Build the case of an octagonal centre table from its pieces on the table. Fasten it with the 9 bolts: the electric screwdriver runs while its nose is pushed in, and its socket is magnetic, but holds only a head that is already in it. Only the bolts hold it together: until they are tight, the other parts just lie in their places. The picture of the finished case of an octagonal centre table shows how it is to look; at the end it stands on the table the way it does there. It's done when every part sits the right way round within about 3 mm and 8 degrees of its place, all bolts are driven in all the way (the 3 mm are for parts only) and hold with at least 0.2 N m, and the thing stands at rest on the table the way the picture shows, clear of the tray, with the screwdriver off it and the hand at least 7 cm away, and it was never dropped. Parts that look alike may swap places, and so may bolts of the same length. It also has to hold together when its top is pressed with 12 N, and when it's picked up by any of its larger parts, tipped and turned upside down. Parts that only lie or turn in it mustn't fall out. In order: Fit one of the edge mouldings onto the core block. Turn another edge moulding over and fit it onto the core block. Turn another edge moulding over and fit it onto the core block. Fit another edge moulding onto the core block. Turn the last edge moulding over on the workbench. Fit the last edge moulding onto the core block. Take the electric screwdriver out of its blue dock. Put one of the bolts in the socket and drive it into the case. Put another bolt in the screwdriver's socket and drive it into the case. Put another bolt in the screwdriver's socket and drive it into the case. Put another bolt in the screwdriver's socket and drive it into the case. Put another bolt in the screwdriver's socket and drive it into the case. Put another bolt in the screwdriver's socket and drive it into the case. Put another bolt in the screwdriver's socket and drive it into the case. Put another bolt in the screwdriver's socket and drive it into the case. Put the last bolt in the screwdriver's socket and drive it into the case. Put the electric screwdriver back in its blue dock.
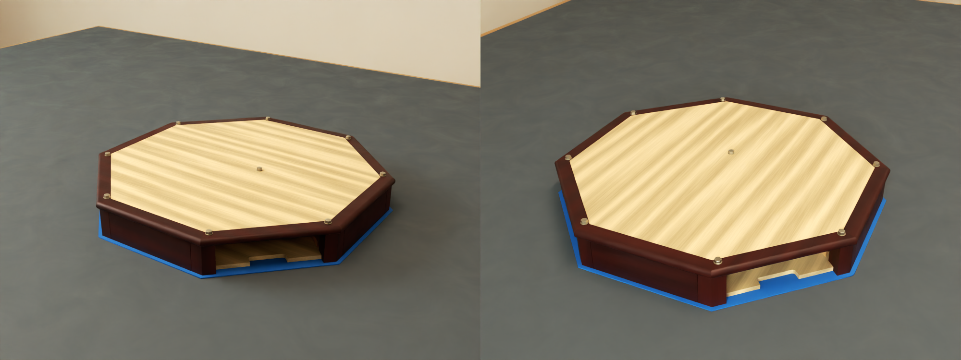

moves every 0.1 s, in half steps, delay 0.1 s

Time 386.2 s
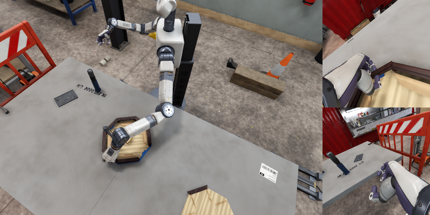C557 R386732551521558422404498472020t517522606i517571607m507543574r490540566l479539559e468740628 L430759321493599513559493581008t518469607i518438608m507455563r490457556l478458551e513724384

hold
hold
Li501505498
hold
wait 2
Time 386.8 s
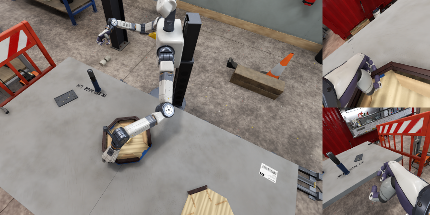C557 R386732551521558422404498472020t517522606i517571607m507543574r490540566l479539559e468740628 L430759321493599513559493581008t518469607i518438608m507455563r490457556l478458551e513724384

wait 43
Lt500498499i500502499
Lt500501500i500499500
Lt500503500i500498500
Lt500505500i500496500
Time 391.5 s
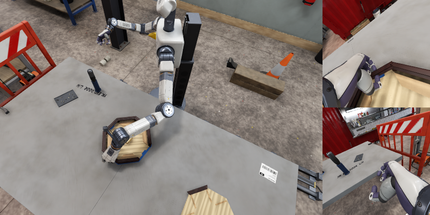C557 R386732551521558422404498472020t517522606i517571607m507543574r490540566l479539559e468740628 L430759321493599513559493581009t518470607i518437608m507455563r490457556l478458551e513724384

Lt499505500i499494500m500501503r500501503l500501502
Lm500502507r500502506l500502505
Lm500502507r500502506l500503506
Lm500501507r500501505l500502505
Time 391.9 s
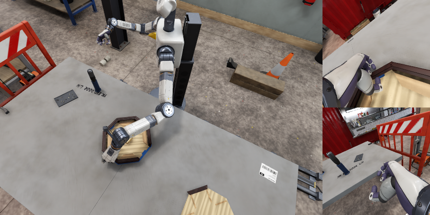C557 R386732551521558422404498472020t517522606i517571607m507543574r490540566l479539559e468740628 L430759321493599513559493581016t517475607i517432608m507456567r490459560l479460554e513724384

Lm500500505r500500504l500500504
Lr500500503l500500502
L500490500
L501474498
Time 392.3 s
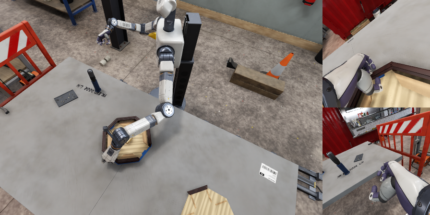C557 R386732551521558422404498472020t517522606i517571607m507543574r490540566l479539559e468740628 L430759321493599513559493581017t517475607i517431608m507457573r490459565l479461559e513724384

L501452498
L501434498t500499500m500500501
L500434500
L500446500
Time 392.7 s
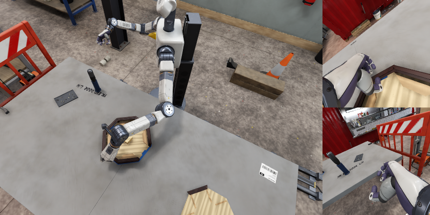C557 R386732551521558422404498472020t517522606i517571607m507543574r490540566l479539559e468740628 L430749321493599513559494581016t517475607i517431608m507457574r490460566l479461559e513720383

L500468500
L500486500
hold
hold
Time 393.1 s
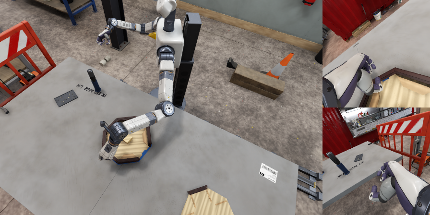C557 R386732551521558422404498472020t517522606i517571607m507543574r490540566l479539559e468740628 L430743321493599513559493581016t517474607i517431608m507457574r490460566l479461559e512717381

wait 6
B498501504
B494504510
B489507517
B484509524
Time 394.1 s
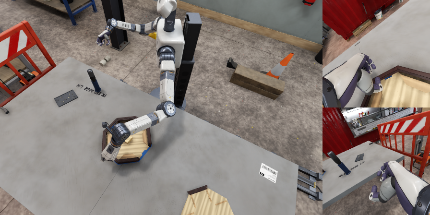C557 R387732547523558422404498471020t517522606i517571607m507543574r490540566l479539559e467740627 L435743318493599513557493582016t517474607i517431608m507457574r490460566l479461559e515717380

B479512531
B475516537
B471520543
B467524550
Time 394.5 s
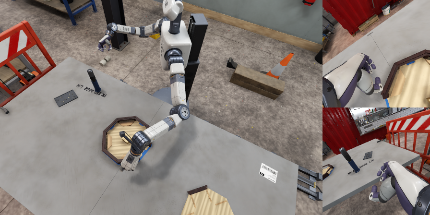C557 R394732528530558425408498461020t517522606i517571607m507543574r490540566l479539559e467740616 L465743304492599512549493587016t517474607i517431608m507457574r490460566l479461559e536717375

B464527555
B462532560
L502498501 B460538564
B457542568
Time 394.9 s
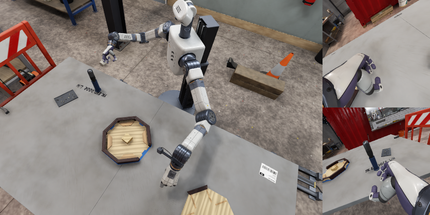C557 R412732493543558431416498446020t517522606i517571607m507543574r490540566l479539559e468740593 L519743285490599510534494594016t517474607i517431608m507457574r490460566l479461559e575717367

B456547571
B457553575
B459557577
B461560578
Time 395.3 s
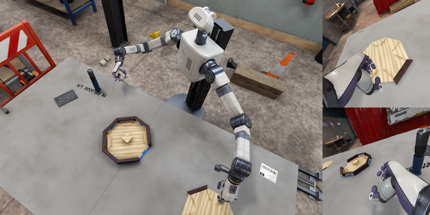C557 R442732447557558442429498429020t517522606i517571607m507543574r490540566l479539559e475740559 L592743267487599508513494599016t517474607i517431608m507457574r490460566l479461559e628717361

B464563578
B467567580
B471569580
B477568577
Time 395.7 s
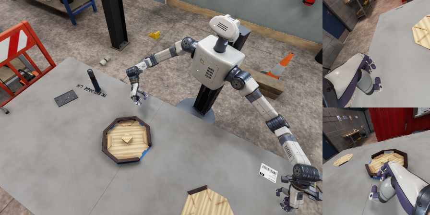C557 R484732400569558457448498415020t517522606i517571607m507543574r490540566l479539559e490740517 L672743260486599505489494599016t517474607i517431608m507457574r490460566l479461559e685717360

B481567576
B485564573
B489563572
B494559567
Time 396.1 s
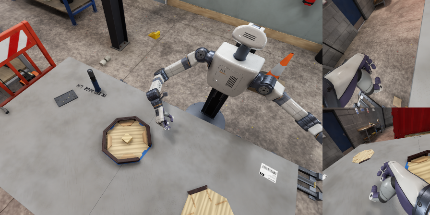C557 R530732359577558473468498405020t517522606i517571607m507543574r490540566l479539559e510740475 L744743265485599502467493594016t517474607i517431608m507457574r490460566l479461559e735717366

B497555563
B500550559
B502545554
B503539549
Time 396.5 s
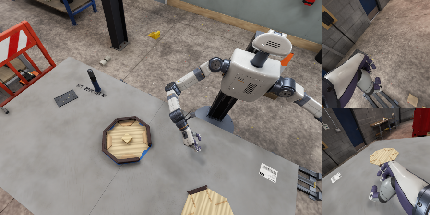C557 R570732329580558488486498401020t517522606i517571607m507543574r490540566l479539559e530740439 L798743276485599499450493587016t517474607i517431608m507457574r490460566l479461559e773717375

B504533542
B504528535
B504523529
B504516522
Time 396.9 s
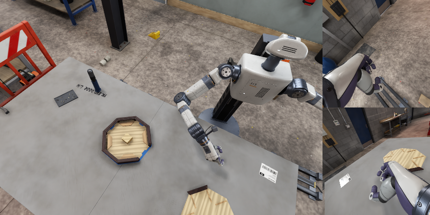C557 R598732313581558497498498400020t517522606i517571607m507543574r490540566l479539559e546740416 L830743288485599497440493580016t517474607i517431608m507457574r490460566l479461559e795717383

B503511516
B501506508
hold
hold
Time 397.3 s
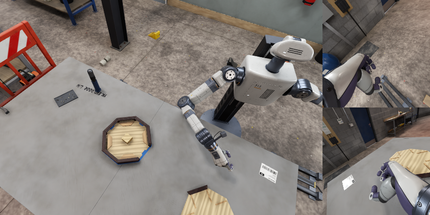C557 R607732308581558500502498400020t517522606i517571607m507543574r490540566l479539559e552740407 L840743292485599497437493578016t517474607i517431608m507457574r490460566l479461559e802717387

hold
hold
hold
hold
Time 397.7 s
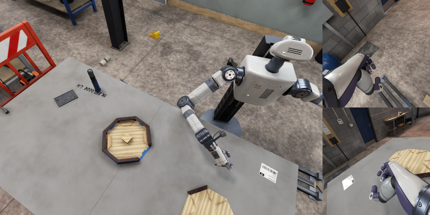C557 R606732309581558500502498400020t517522606i517571607m507543574r490540566l479539559e552740408 L839743292485599497437493578016t517474607i517431608m507457574r490460566l479461559e802717387

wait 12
Li500500501
Lt501504505i499495507m499500506r500501503l500500501
Lt501515515i500482516m498495525r500501518l501502509
Lt500527517i501470515m498470544r498482546l500496532
Lt500531510i503475508m501448541r497447551l496468547
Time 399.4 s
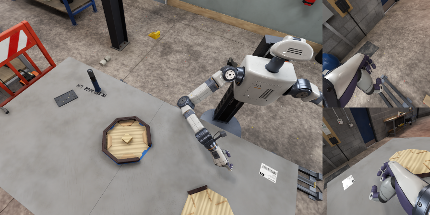C557 R606732309581558500502498400020t517522606i517571607m507543574r490540566l479539559e552740407 L840743292485599497437493578025t518480614i516423618m504457584r490461572l479462562e802717387

Lt499521502i502489501m501443525r497442534l492439533
Lt498511498i502496499m499469506r500458509l493445510
Lm498484499r500479499
Lr500489498l500489495
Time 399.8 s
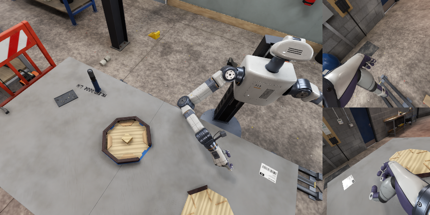C557 R606732309581558500502498400020t517522606i517571607m507543574r490540566l479539559e552740407 L840743292485599497437493578096t517510624i520397625m506401626r487404623l472409608e802717387

Lr500494499
hold
hold
Ll500499500
hold
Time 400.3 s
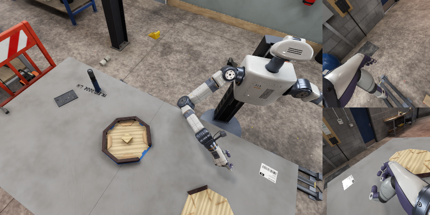C557 R606732309581558500502498400020t517522606i517571607m507543574r490540566l479539559e552740407 L840743292485599497437493578096t515512623i521398625m504394625r487393622l472398603e802717387

Ll500498499
hold
hold
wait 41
R498502492499500504500t500501500i500499500
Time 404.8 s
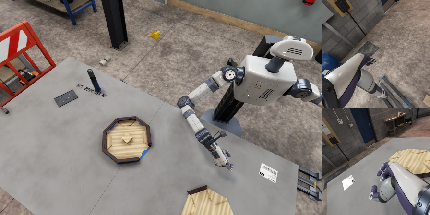C557 R606732309581558500502498400020t517522606i517571607m507543574r490540566l479539559e552740407 L840743292485599497437493578096t515512623i521396625m504394625r487393622l472395602e802717387

R495508478497498512500
R493514460496494521500i500499500
R492520442495492530500t500504499i500497499m500500498r500500498l500500498
R493522431496492536500t500504499i501496499m500500497r500500497
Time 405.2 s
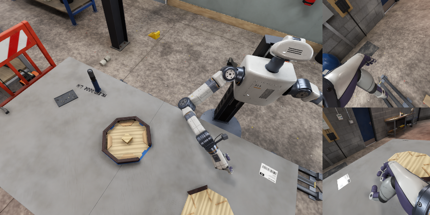C557 R605734303575566501505496400019t517523606i517570607m507543574r490540566l479539559e553739404 L840743292486599497437493578096t515512623i521396625m504394625r487393622l472395602e802717387

R491524427495492537500t500504499m500500497l500500497
R491522427495492537500t500503500i500497500m500500497r500500497
R489524426492492538500t500503500m500500497r500500497l501501498
R490524424492492538500i500498500m500500497l501501498
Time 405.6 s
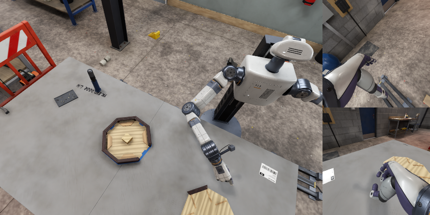C557 R602739289557582503512495401012t517528605i518566607m507543570r490540562l479539556e558732390 L840743292486599497437493578096t515512623i521396625m504394625r487393622l472395602e802717387

R492524425492492538500t500503499i500497499m500500497r500501497l500501498
R494526429493492536500m500500497l500500498
R492528432492494538500t501503500i501497500m500500497r500501497l500500498
R493534438494494539500t501498502i500501502m500500507r500499506l500499505
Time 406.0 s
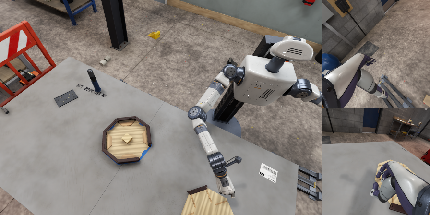C557 R600745274534594501519494402007t517532605i518563606m507543566r490541559l479540553e565725377 L840743292486599497437493578096t515512623i521396625m504394625r487393622l472395602e802717387

R494542443494492539500m500500509
R497552450493492536500i499502501m500500506
R497560460494494532500m500501503r500500503l500500502
R499558473494496524500
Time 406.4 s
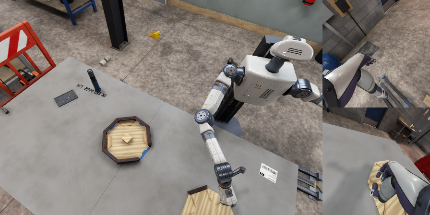C557 R598754263510599499526496403009t518530606i518564608m507543573r490540565l479539558e574720368 L840743292486599497437493578096t515512623i521396625m504394625r487393622l472395602e802717387

R498552484496498514500
R499538494498498506500
R498520499
hold
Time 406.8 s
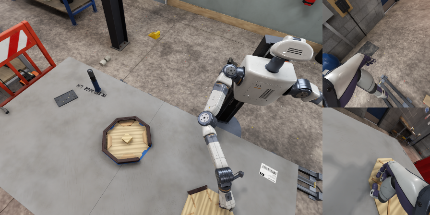C557 R597763261501600497528497404010t518529606i518564608m507544574r490540566l479539559e579721366 L840743292486599497437493578096t515512623i521396625m504394625r487393622l472395602e802717387

hold
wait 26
R500502500
R501506498
R501508498
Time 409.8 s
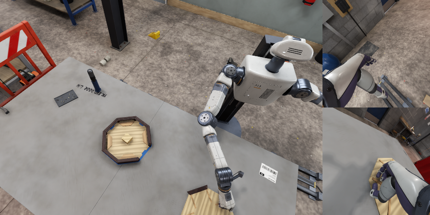C557 R597763261501600497528497404010t518529606i518564608m507544574r490540566l479539559e579721366 L840743292485599497437493578096t515512623i521396625m504394625r487393622l472395602e802717387

R500506500
R500504500
Rt500505500i501495500
hold
Ri501495500
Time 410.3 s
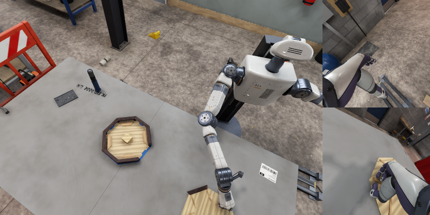C557 R597764260501600497528497404008t518530606i518563608m507544574r490540566l479539559e579722366 L840743292485599497437493578096t515512623i521396625m504394625r487393622l472395602e802717387

R500502500i501495500
Ri500495500
Rt500502500i499500500
Rt500503500
Rt500503500
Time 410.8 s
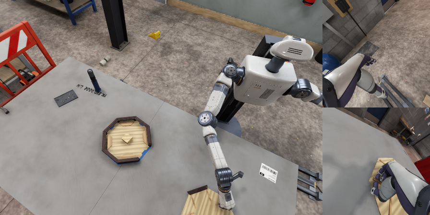C557 R597764260501600497528497404000t518536606i518558608m507544575r490540566l479539559e580722366 L840743292485599497437493578096t515512623i521396625m504394625r487393622l472395602e802717387

Rt500503500
Rt500503500
Rt500503500
Rt500503500
Rt500503500
Rt500499499i500499499
Rt500501498i501496498m500500498r500501498l500500499
Rt500502498m500500497r500500497l500500497
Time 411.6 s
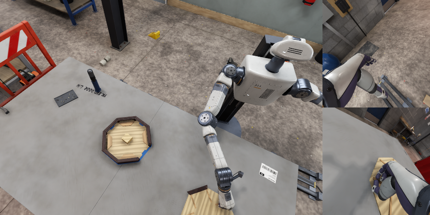C557 R597764261501600497528497404000t518540606i518559608m507544575r490540566l479539559e579722366 L840743292485599497437493578096t515512623i521396625m504394625r487393622l472395602e802717387

Rm500500497r500500497
Ri500496498m500500497r500500497l500500498e526528500
Rt500504498i500495498m500500497r500500497l500501498
Rt500505497i501495498m500500497r500500497l501501498
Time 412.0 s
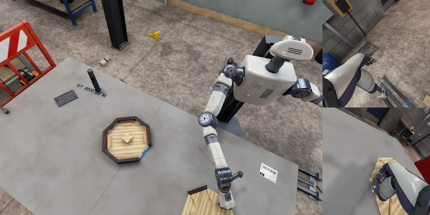C557 R597764260501600497528497404000t518540606i518558607m507544571r490540562l479539556e581723366 L840743292486599497437493578096t515512623i521396625m504394625r487393622l472395602e802717387

Rm500500497r500500497l501501498
Rm500500497r500501497l500501498
Rm500500497l500500498
Rm500500497r500501498l500500498
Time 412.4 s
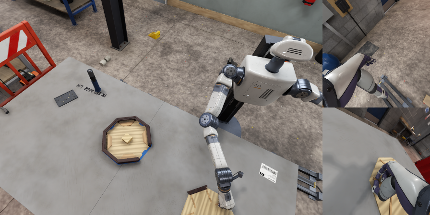C557 R597764260501600497528497404000t518540606i519558607m507544567r490541559l479541553e583725366 L840743292486599497437493578096t515512623i521396625m504394625r487393622l472395602e802717387

Rm500500497r500501498l500501498
Rm500501498
Rr500501499 L497500501t500490501i500505500m500507500r500506500l500504502
R502496501t501505497r500501499 L481494500496506502500t500483501i500511500m500513500r500512500l500509505
